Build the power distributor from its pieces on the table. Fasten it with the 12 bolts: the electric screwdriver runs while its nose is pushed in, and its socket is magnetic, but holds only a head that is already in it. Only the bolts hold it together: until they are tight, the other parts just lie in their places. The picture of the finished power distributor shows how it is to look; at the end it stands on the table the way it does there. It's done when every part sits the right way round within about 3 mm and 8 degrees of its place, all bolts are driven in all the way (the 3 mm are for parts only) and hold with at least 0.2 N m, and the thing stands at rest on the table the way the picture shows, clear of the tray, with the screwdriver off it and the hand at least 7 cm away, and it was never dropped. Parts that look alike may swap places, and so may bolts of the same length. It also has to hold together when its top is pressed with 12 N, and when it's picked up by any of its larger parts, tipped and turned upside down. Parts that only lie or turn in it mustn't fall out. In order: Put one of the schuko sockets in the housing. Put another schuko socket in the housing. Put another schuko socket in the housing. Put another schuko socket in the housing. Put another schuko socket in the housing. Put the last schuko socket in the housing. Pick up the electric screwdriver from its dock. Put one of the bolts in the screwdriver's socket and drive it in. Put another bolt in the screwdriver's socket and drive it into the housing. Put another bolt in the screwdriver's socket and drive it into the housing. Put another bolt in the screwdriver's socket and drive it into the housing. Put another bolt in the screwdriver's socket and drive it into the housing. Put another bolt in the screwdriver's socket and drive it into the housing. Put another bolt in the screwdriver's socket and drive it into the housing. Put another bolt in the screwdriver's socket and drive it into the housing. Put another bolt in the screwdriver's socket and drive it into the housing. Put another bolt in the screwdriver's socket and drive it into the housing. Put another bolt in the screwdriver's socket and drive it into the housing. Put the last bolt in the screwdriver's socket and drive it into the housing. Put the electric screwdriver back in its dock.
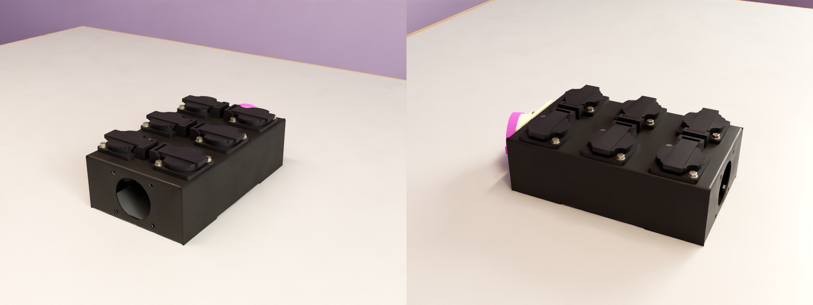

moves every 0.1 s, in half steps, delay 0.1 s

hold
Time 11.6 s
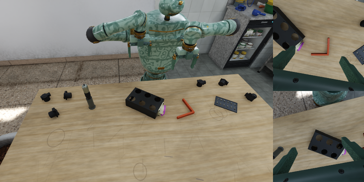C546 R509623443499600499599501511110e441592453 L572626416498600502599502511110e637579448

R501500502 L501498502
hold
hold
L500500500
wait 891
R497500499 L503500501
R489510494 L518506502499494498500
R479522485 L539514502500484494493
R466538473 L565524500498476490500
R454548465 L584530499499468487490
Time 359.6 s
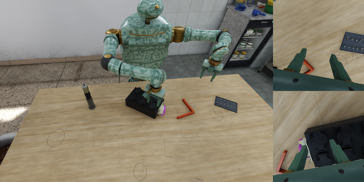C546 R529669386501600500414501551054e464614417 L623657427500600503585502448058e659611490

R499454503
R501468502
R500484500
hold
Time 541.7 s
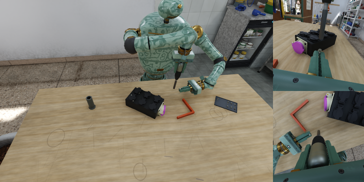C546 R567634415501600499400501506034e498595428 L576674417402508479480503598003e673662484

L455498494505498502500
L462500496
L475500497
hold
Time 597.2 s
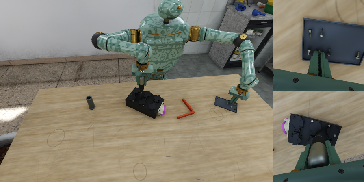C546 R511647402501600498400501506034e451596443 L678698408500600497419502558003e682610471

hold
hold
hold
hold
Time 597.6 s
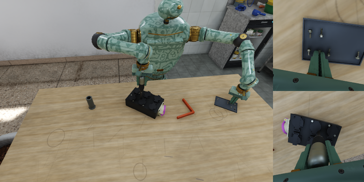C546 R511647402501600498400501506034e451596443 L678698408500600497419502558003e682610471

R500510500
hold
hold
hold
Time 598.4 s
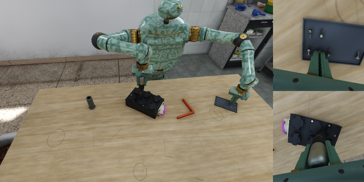C546 R511648402501600498400501506034e450596443 L678698408500600497419502558003e682610471

hold
hold
hold
hold
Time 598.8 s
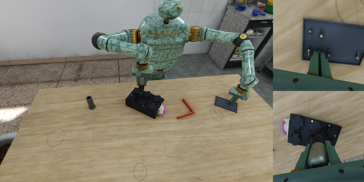C546 R511648402501600498400501506034e451596443 L678698408500600497419502558003e682610471

R500510500
hold
hold
R502510499
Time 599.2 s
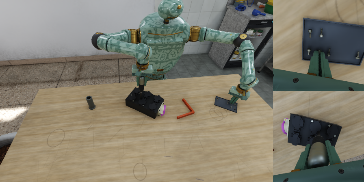C546 R510648402501600498400501506034e450597443 L678698408500600497419502558003e682610471

hold
hold
hold
hold
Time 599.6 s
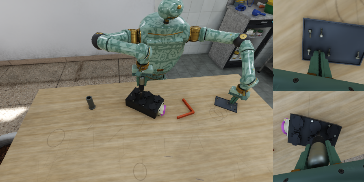C546 R511648402501600498400501506034e451596443 L678698408500600497419502558003e682610471

hold
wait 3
Re496550489
hold
hold
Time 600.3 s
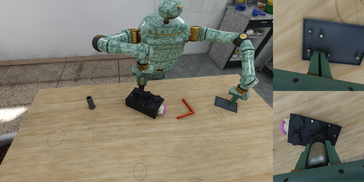C546 R511648402500600498400500506034e450602441 L678698408500600497419502558003e681609471

hold
hold
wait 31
R502508499 L503502501
R502500499 L503484501e502484506
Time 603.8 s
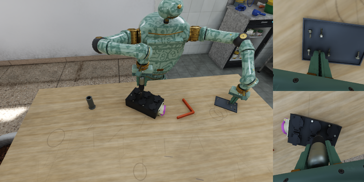C546 R511648402501600498400501506034e450602441 L678698408500600497419502558003e682609471

R500490500 L492462501497502503500
R500476500 L466442501492506512500
R501458502 L439442503487510520500
R501432504 L412462507482514531500e527512545
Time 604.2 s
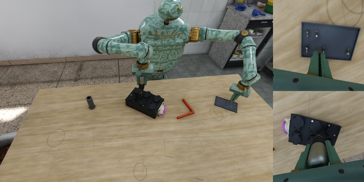C546 R511643402501600499400501506034e451600441 L672689408493599491421500561003e684604477

R513428506e517454504 L395480507477518539500
R543450511 L392488508475520540500e525538542
R570474515 L390488509475518540500
R583492519 L390488511476518542500
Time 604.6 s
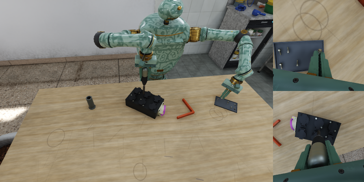C546 R519633404501600498400501506034e457593439 L650685410465591477431491572003e689611485

R585498520 L390484509474520543500
R582502523 L389484512474520543500
R583500521 L389484512474518543500
R583500521497500499500 L391484513474518543500
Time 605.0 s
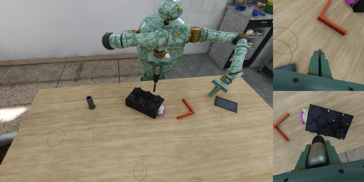C546 R537633408501600498400501506034e471592433 L626682412437571469445487583003e691618487

R585500520 L393484512473518541500
R583500521 L392482515475518540500
R581500520 L392480515475520540500e484576487
R578502517 L394480514474520543500e477598490
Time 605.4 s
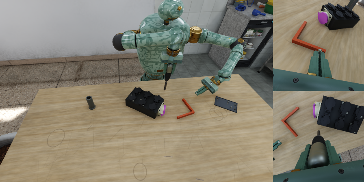C546 R557633413501600498400501507034e486591429 L601678414413540470464491593003e689629485

R569500516 L396482515474518543500e467610494
R552502512 L398484514477516539500e457616493
R533500508 L406484511481514533500e448608495
R515498505 L423490507485510523500
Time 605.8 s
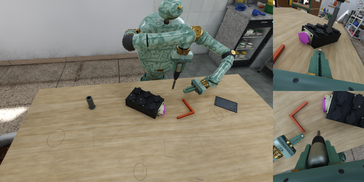C546 R566634415501600497400501506034e497591429 L583675417404514476476497597003e680651483

L441492502491504514500e460560490
L448496499495502509500
L454498497e467536487
L461498494
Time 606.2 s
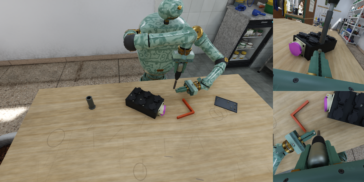C546 R567634415501600497400501506034e497591429 L571674416403506478478500598003e672661480

L471500497e476520492
L485500500
hold
L500498500
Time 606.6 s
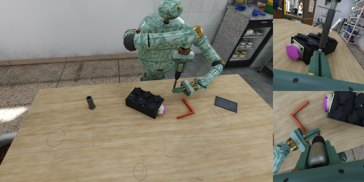C546 R567634415501600497400501506034e497591429 L567675415403506478478500598003e669664479

L500498500
hold
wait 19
R498502501
R497506497
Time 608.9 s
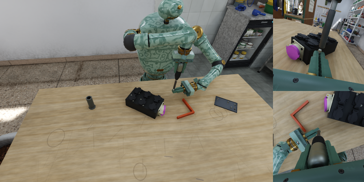C546 R567634415501600497400501506034e497591429 L567674415403506478478500598003e669664479

R497508497
R498508501
R499508503
R501508502
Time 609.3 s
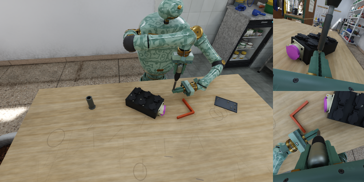C546 R566636415501600497400501506034e496592428 L567675415403506478478500598003e669664479

R501510502
R501510502
hold
L499494503499500503500
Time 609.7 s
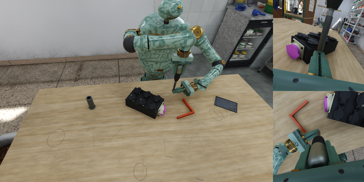C546 R566637415501600497400501506034e497593428 L567675415403507478478500598003e669664479

R499504503
R499504503
R498506501
R500506500
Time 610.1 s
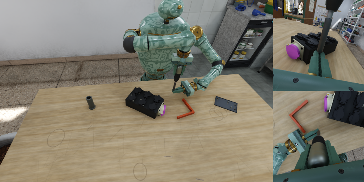C546 R566638415501600497400501506034e496594428 L567675415403507478478500598003e669664479

hold
R501504502
R499506503
hold
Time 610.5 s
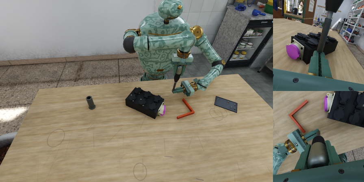C546 R566638415501600498400501506034e496594428 L567675415403506478478500598004e669664479

R500506500 L500494500
hold
hold
R498506501 L499494503500500500506
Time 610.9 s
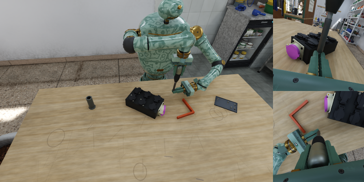C546 R566638415501600498400501506034e496594428 L567675415403506478478500598003e669664479

hold
L498494501
hold
hold
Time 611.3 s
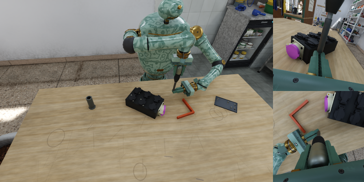C546 R566638415501600498400501506034e496594428 L567675415403507479479500598004e669664478

R499506503
hold
hold
hold
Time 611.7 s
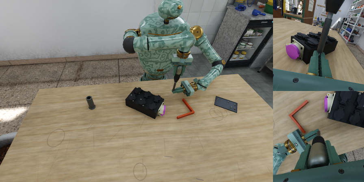C546 R566638415501600497400501506034e496594428 L567675415403507479479500598004e669664479

hold
hold
Re499472509
hold
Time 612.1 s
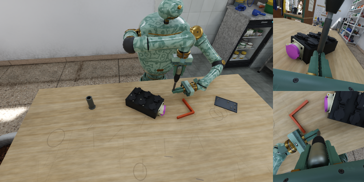C546 R566639415501600497400501506034e496592428 L567675415403507479479500598004e669663478

hold
hold
R499506503500500500500
R499506503
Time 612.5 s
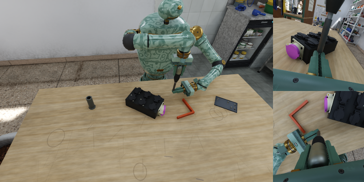C546 R566639415501600497400501506034e496590429 L567675415403507479479500598003e669664478

hold
hold
hold
hold
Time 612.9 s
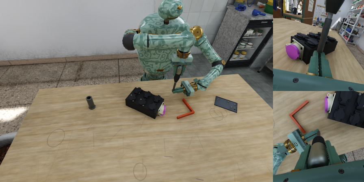C546 R566638415501600497400502505034e496590429 L567675415403507479479500598004e669664478

hold
hold
hold
hold
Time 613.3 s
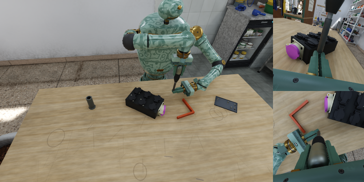C546 R566638415501600497400501505034e496590429 L567675415402507479479500598004e669664478

R501506502501500502490
R501506502500502500490
R498506501502502499490
hold
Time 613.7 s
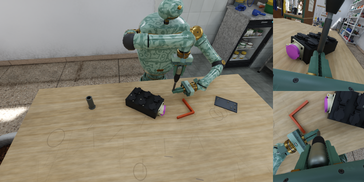C546 R566638415501600497400501506034e496590429 L567675415403507479479500598003e669664478

hold
R501506504
hold
R499506503501500502490
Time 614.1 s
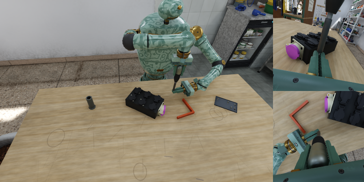C546 R566638415501600497400501506034e496590429 L567675415403507479479500598004e669664478

R499506503501500502490 L500496500499500503515
R500506504500500500490 L501496502499500503512
R501508502
R501500502
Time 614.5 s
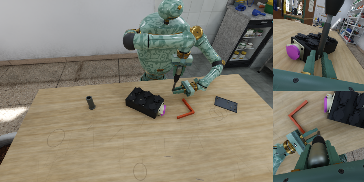C546 R566640415501600497400501505034e496591429 L567674415403506478478501598016e669664479

L510502503
L528502506
R495490498 L551504510492502497500e518502534
R487478490 L571506511476506488500
